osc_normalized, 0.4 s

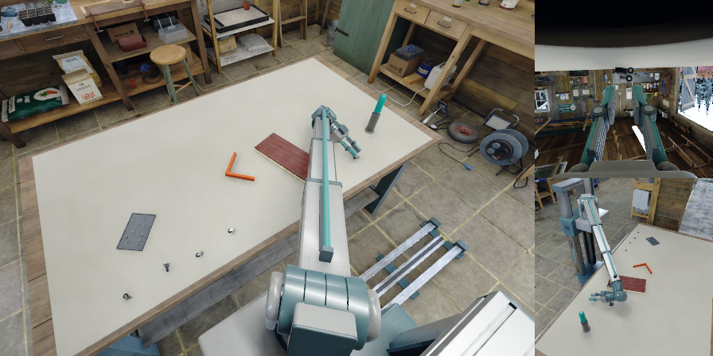R 489 -647 40, -91 -21 -37, 22 -98 0, 21. Base. Camera 18 130 902, 51 -33 -79, -54 -84 0

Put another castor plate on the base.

[0.000, 0.001, -0.053, 0.000, 0.000, 0.023, 0.59, 0.000, 0.000, 0.000]
